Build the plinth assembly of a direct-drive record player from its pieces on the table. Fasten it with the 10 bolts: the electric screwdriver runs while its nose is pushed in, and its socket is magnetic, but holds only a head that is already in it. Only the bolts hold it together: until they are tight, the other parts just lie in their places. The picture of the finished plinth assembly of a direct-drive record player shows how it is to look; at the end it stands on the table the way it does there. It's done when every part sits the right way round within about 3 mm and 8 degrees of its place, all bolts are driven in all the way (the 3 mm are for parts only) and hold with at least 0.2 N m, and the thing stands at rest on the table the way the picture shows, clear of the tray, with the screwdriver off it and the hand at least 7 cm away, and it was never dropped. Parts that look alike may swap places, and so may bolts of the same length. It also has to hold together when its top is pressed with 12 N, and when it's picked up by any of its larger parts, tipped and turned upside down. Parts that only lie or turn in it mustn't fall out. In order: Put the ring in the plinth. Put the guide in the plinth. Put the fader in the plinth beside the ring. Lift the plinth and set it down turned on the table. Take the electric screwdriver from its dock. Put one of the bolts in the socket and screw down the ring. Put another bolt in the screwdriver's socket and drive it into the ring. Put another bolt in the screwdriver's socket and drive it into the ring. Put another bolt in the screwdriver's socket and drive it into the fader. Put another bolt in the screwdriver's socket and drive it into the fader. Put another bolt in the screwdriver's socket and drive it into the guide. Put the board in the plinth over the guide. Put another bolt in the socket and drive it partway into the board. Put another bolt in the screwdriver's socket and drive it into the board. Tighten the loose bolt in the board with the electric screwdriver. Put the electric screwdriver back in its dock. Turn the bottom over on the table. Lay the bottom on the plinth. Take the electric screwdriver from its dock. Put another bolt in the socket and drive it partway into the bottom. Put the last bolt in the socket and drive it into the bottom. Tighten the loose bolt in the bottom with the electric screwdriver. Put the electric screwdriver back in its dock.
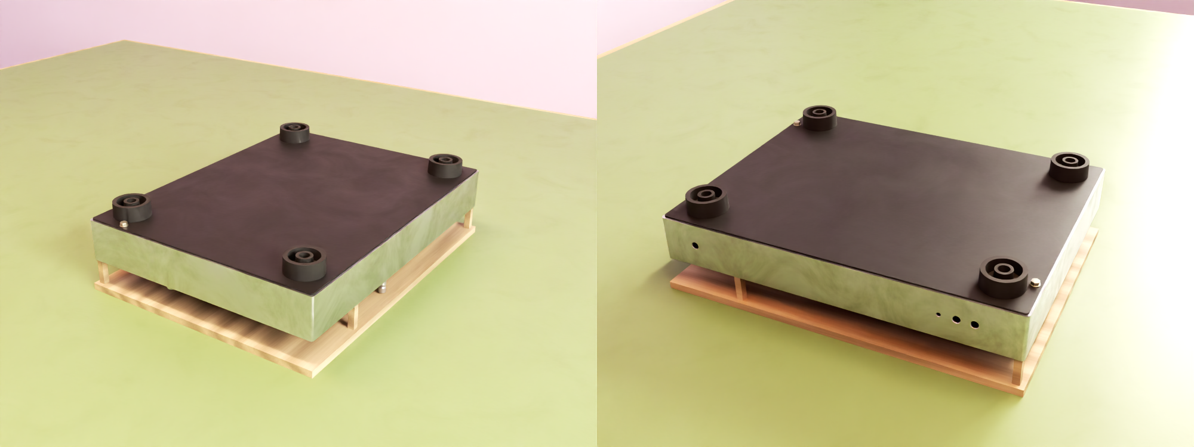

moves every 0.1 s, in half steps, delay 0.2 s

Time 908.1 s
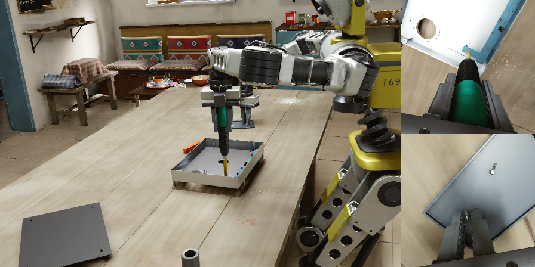C521 R539667709500600500419500559011e605584708 L508620561500600500599500483031e527558492

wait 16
L500494500
L500488500
L500480500
L502476501
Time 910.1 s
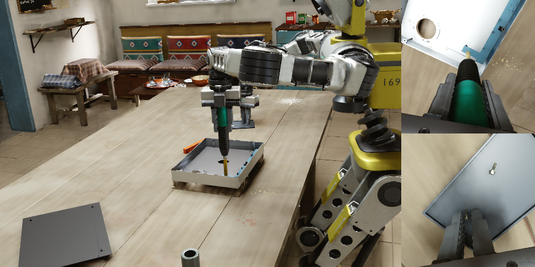C521 R538667709500600500419500559011e605584708 L508619561500600500599500483031e527558492

hold
L500494500
hold
hold
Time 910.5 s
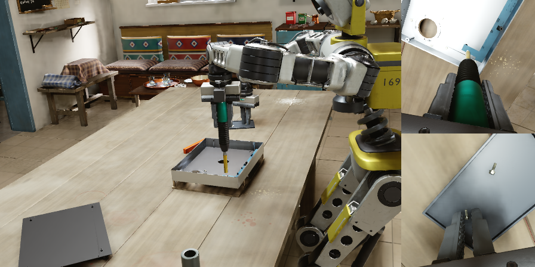C521 R538667709500600500419500559011e605584708 L508616561500600500599500483031e527557492

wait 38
L500496500
R500486500500502500500 L502486501
R500470500500506500500 L501470503
R500472500500516500500 L498458513
R500486500500528500500 L494454526
R498496499500536500500 L490452544
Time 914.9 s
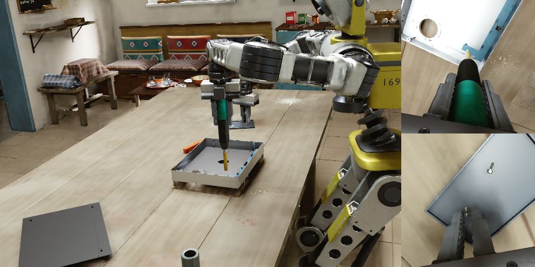C521 R538664709500600500421500561011e606583708 L508613562500600500599500483031e528556493

R498498499500538500500 L486450557
R498500499498538499500 L483448567
R498500499498538499500 L483446572
R498498499500536500500 L486448571e498472574
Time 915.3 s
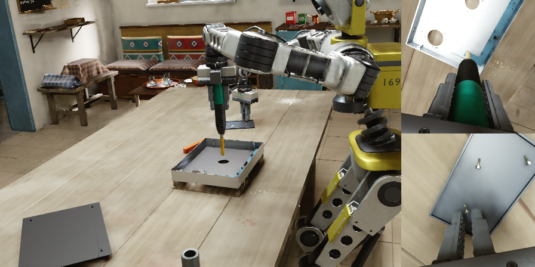C521 R538662709500600500441500581011e606583708 L505602572500600500599500483031e525550505

R501498498500536500500e500494500 L488448572
R501498498499538502500 L486446571
R498498499499538502500 L483446572
R498500499500536500500 L485454564
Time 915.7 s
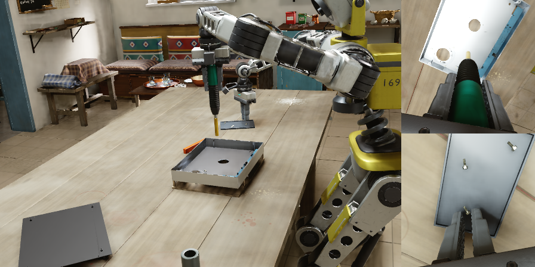C521 R538662708500600499466501594011e606582708 L502590588501600500599499483031e525543522

R498498499498536499500 L487458554
R499498497498538499500 L492470536
R501498498500538500500 L495484520
R501498498500536500500 L498492508
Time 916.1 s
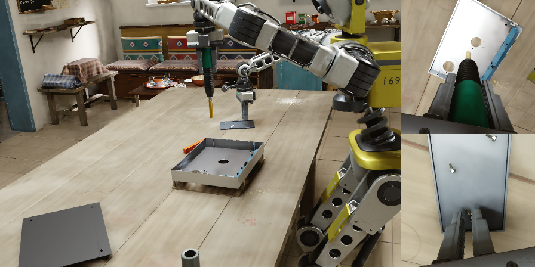C521 R537662708499600499493501600011e606582708 L499581601500600500598500483031e527541537

R501498498498536499500
R499500497498538499500
R499500497500538500500
R498498499500536500500
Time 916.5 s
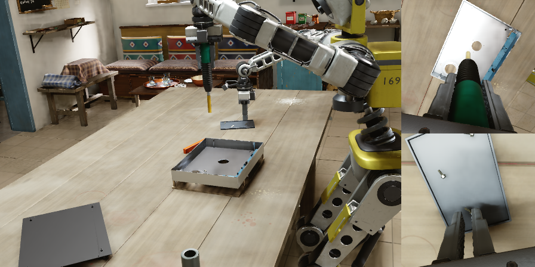C521 R537661708499600498522502598011e606582708 L499580603500600500599500483031e527541539

R500498500498536499500
R498498499498538499500
R499498497500538500500
R499498497500536500500
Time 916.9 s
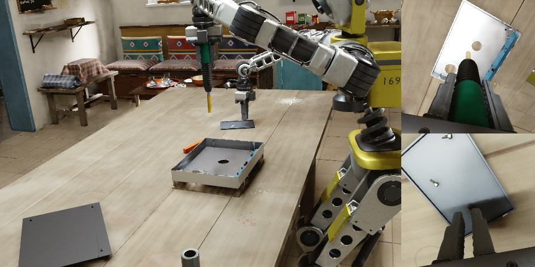C521 R537661708499600498548502588011e606582708 L499580603500600500599500483031e527541538

R500498500498536499500
R498500499498538499500
R499500497498538499500
R499498497500536500500
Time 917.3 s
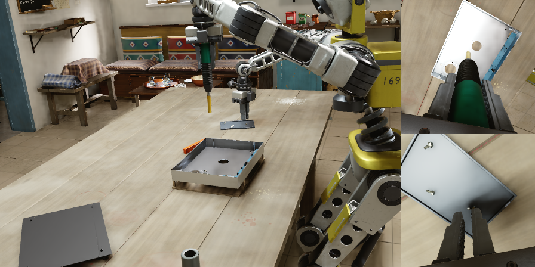C521 R537661707499600497571503571011e606582708 L499580603500600500599500483031e527541538

R500498500500536500500
R498498499498538499500
R499498497498538499503
R499498497498536499500
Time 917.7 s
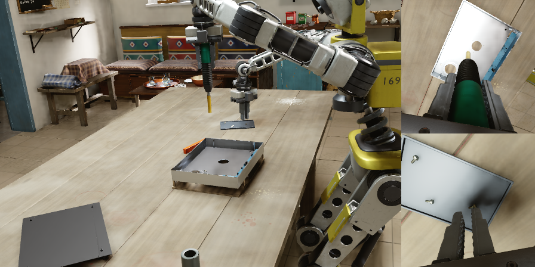C521 R536661707498600497586503551011e606582708 L499580603500600500599500483031e527541538

R500498500498536499495
R498498499498538499500
R498498499500538500500
R498498499500536500500
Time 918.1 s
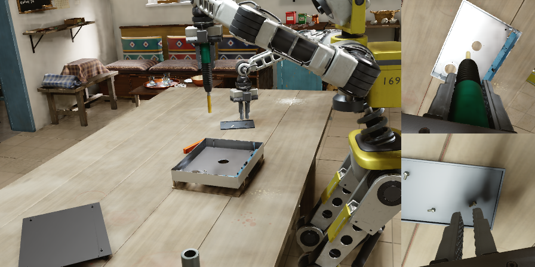C521 R536660707498600496598502521008e606583708 L499580603500600500599500483031e527541538

R501500498498536499500
R501500498498538499500e497492501
R499498497498538499500
R498498499498536499500
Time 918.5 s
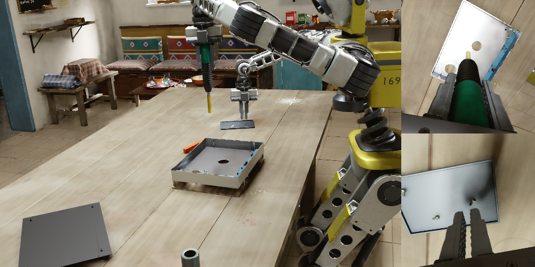C521 R536660706498600496600502493008e606582708 L499580603500600500599500483031e527541538

R501500498498536499500
R499500497498538499500
R499498497498538499500
R500500500498536499500
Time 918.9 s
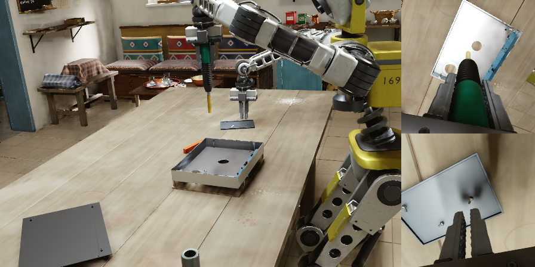C521 R536660706497600496594501465008e606582708 L499580603500600500599500483031e527541538

R500504500498532499500
R500510500500522500500
R500514500500510500500
R500512500
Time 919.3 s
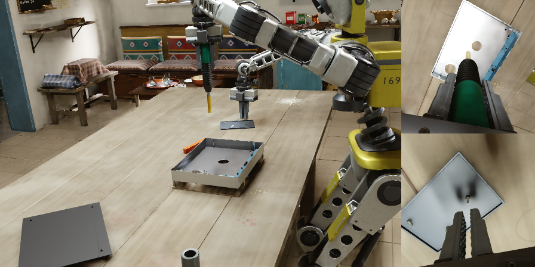C521 R536660706497600495583500444008e606582708 L499580603500600500599500483031e527541538

hold
hold
hold
hold
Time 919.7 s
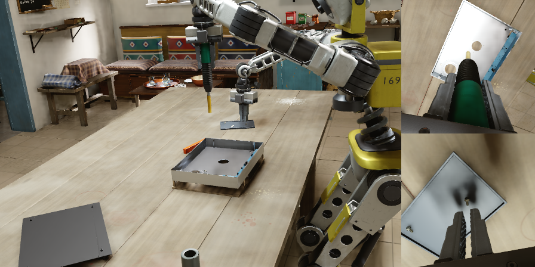C521 R536662706497600495580500441008e606582708 L499580603500600500599500483031e527541538

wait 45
R500502500500502500500
R502508501500508500500
R502514501500512500500
R502514501500512500500
R502510501500510500500
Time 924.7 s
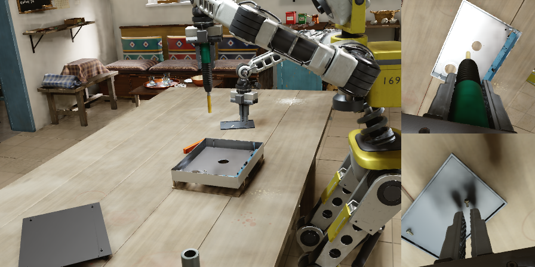C521 R536664706496600495577500437008e605583708 L499580603500600500599500483031e527541538

R500508500
R500510500
R500510500
R500508500
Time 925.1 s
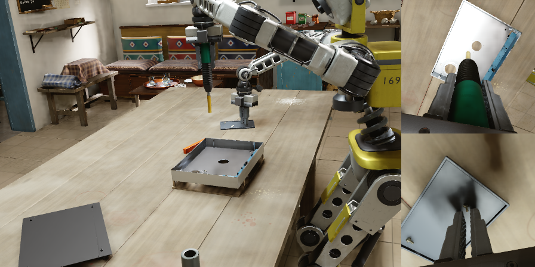C521 R536666706496600496574500433008e605583708 L499580603500600500599500483031e527541538

R500506500
R500504500
hold
hold
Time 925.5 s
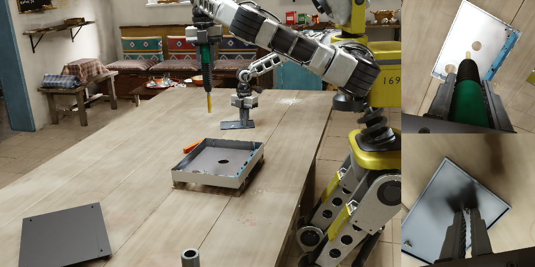C521 R536668706496600496574500433008e604584708 L499580603500600500599500483031e527541538

R500500500500500500492
hold
hold
hold
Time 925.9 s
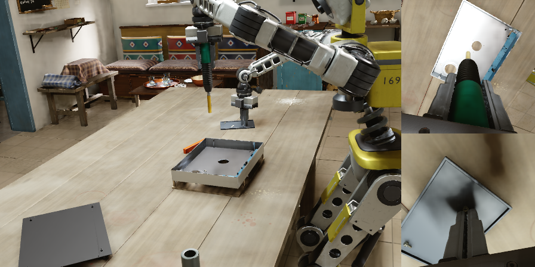C521 R536668706496600496575500433002e604584708 L499580603500600500599500483031e527541538

hold
hold
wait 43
R500488500
R497472496500498500500
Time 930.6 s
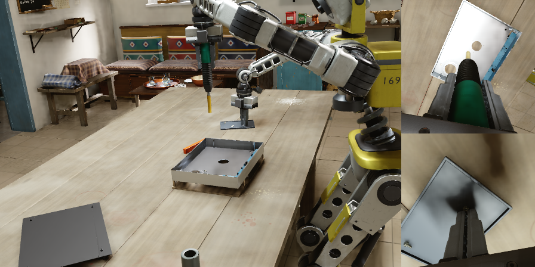C521 R536668706496600496574500433002e604584708 L499580603500600500599500483031e527541538

R486466489497486505500
R473472478496474509500
R466478475494468513500
R463482471494466513500
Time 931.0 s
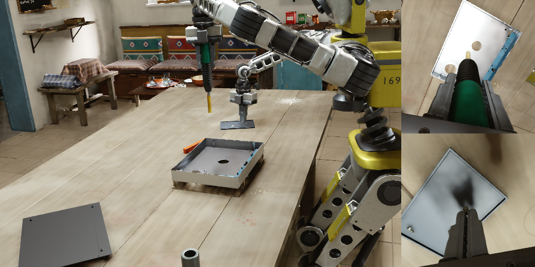C521 R533662704493600494581502441002e605583708 L499580603500600500599500483031e527541538

R463482471494464513500
R463482471494464513500
R463482471493466514500
R464482469495466515500
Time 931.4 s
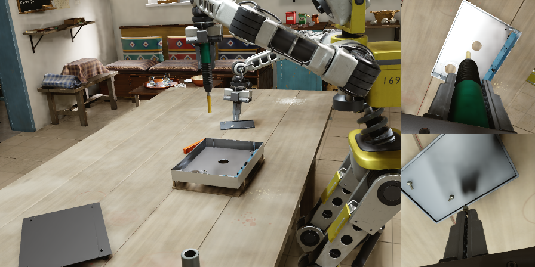C521 R525658698487598486593508464002e602583707 L499580603500600500599500483031e527541538

R466482470495466515500
R467482471495464515500
R467482471497466516500
R470482470497466516500
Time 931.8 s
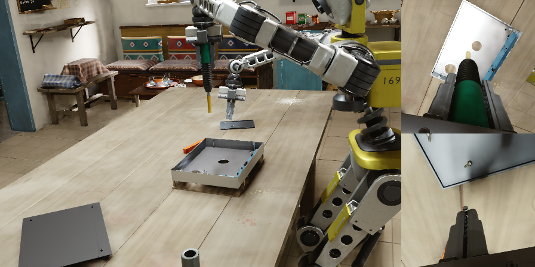C521 R517654691480596478598518489002e598584707 L499580603500600500599500483031e527541538

R472482466497466516500
R474484467498468519500
R475486468498468519500
R478486467498468519500
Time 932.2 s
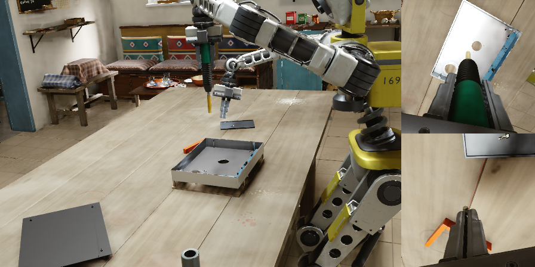C521 R511650684475592470594530513002e595585706 L499580603500600500599500483031e527541538

R478486467499468520500
R479486465499468521500
R481486466500468522500
R482484464500470522500
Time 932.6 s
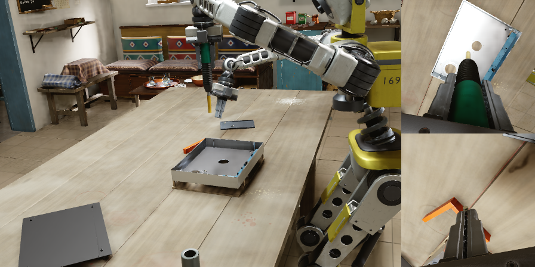C521 R506647677470588463583544535002e593587705 L499580603500600500599500483031e527541538

R483484465500470522500e492498498
R483486465500470522500
R484488464502470523500
R485488462502472523500
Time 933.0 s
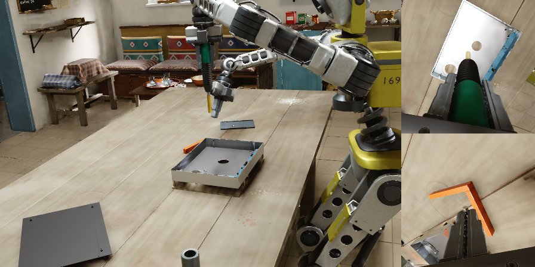C521 R502644670465582455564556553002e592587705 L499580603500600500599500483031e527541538

R486488464501472525500
R488490465503472526500
R488490465503474526500
R491488464503474526500
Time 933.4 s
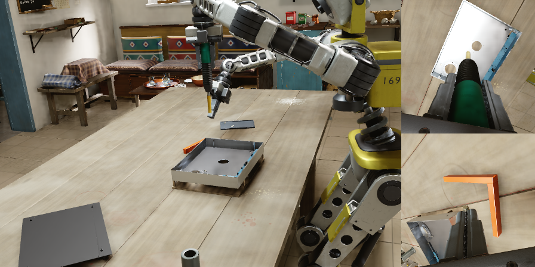C521 R499641661460576449540564565002e591589704 L499580603500600500599500483031e527541538

R491488463504474529500
R492490461504474529500
R494490462504476529500
R494488462504476529500
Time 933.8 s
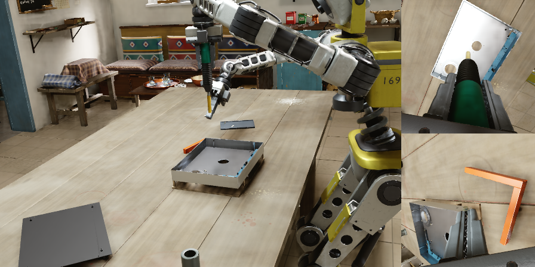C521 R497639655456570444516568572002e590591704 L499580603500600500599500483031e527541538

R496488462506476529500
R497490461506478529500
R497490461506478529500
R499492460506478529500
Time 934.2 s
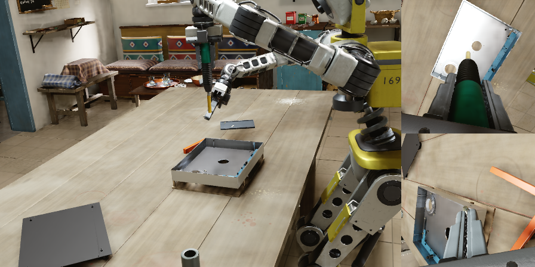C521 R496637646453563438487565575002e590593703 L499580603500600500599500483031e527541538

R501492461505480531500
R504492460507480532500
R505492458507482532500
R503492457507482532500
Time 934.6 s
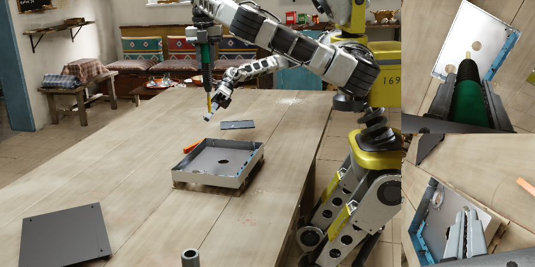C521 R495635637449554433461555574002e589596702 L499580603500600500599500483031e527541538

R505492458509482533500
R508492460509484533500
R513494460506486534500
R514494458506484534500
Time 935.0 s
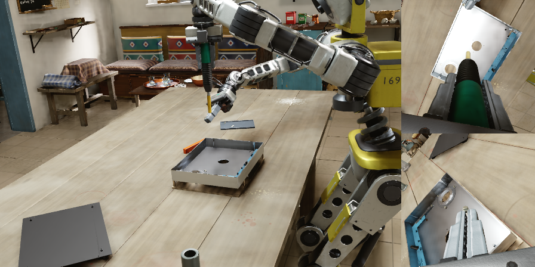C521 R497633627446545429438536569002e590601701 L499580603500600500599500483031e527541538

R512496457508484535500
R510494456509484533500
R510494460508486530500
R509496467505488527500
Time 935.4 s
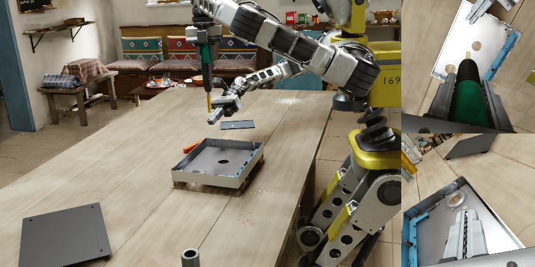C521 R499632618445535424423514563002e590606698 L499580603500600500599500483031e527541538

R507498477504492520500
R502498486502496510500
R501498494
hold
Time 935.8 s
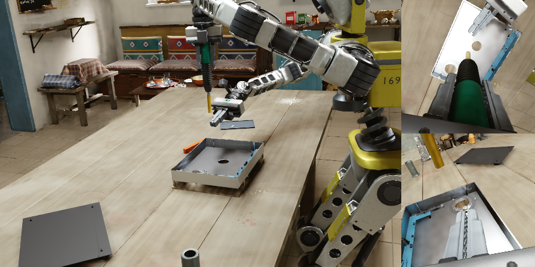C521 R501632613445529422418501558002e590609697 L499580603500600500599500483031e527541538

hold
R500500500502500501500
hold
hold
hold
